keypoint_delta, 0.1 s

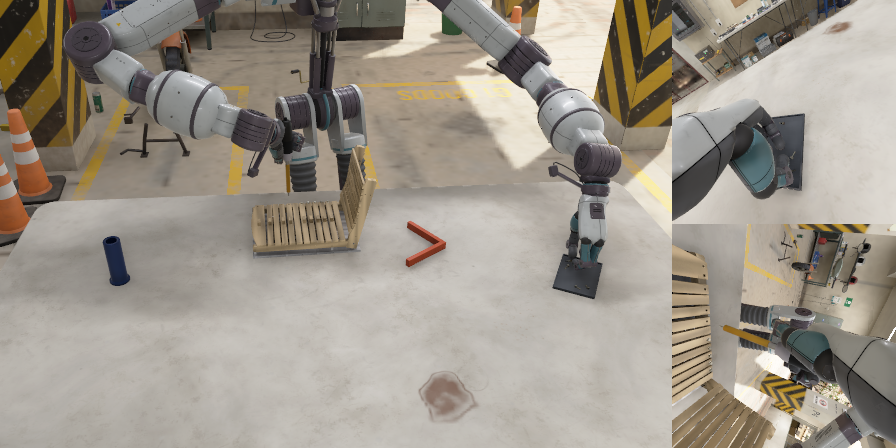R -65 771 1562, 84 43 33, -42 14 90, 0, tips 86 117 98, 31 58 100, 7 49 87. L 586 944 1291, -11 99 7, -3 -7 100, 2, tips 24 -42 133, 27 -74 135, 9 -55 93. Base. Camera 966, 0 54 84, 100 0 0

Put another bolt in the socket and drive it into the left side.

R500505500500500500500500500t497501501i500499495m501502494 L500500500500500496500499505t500500500i500500500m500500499 B500500500
